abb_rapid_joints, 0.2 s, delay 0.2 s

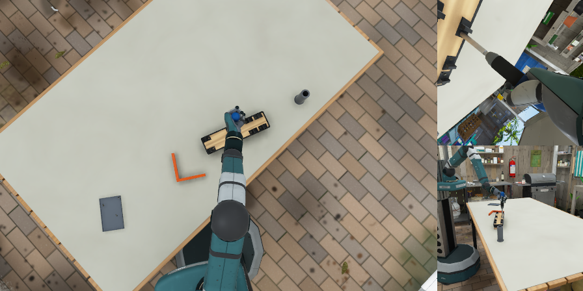R joints 20 50 107 -45 -91, 677 -256 212, 50 -82 -28, 79 57 -24, 0, tips 36 63 103, 20 35 71, 6 36 69. Torso joints 710. Base. Camera 432 -86 1386, 11 -3 -99, -22 -98 1
MoveAbsJ [19.6,49.7,107.3,-45.2,-91.5], vmax, fine, tool0;
g_MoveTo 0.0;
Set_thumb [35.7,62.7,102.6];
Set_index [19.6,35.0,71.0];
Set_middle [5.5,36.0,69.1];
Set_torso [710.4];
Set_base [0.0,0.0,0.0];

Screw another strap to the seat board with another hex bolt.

MoveAbsJ [19.7,50.9,106.7,-46.0,-91.7], vmax, fine, tool0;
Set_thumb [34.2,65.0,101.3];
Set_index [21.4,45.1,57.6];
Set_middle [6.1,45.0,53.4];
